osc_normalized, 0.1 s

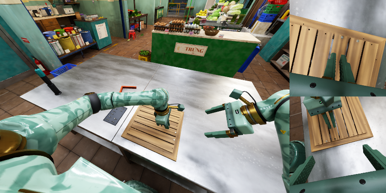R 461 -137 192, 1 59 -81, 100 -3 -1, 110. L 449 19 68, 0 -35 -94, -100 -1 0, 10. Base. Head 23 46. Camera 162 32 561, 64 27 -72, 39 -92 0

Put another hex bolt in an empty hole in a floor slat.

[0.000, 0.000, 0.000, 0.000, 0.000, 0.000, -0.99, 0.006, 0.140, -0.005, 0.157, 0.001, 0.002, 0.81, 0.000, 0.000, 0.000, 0.000, 0.000]
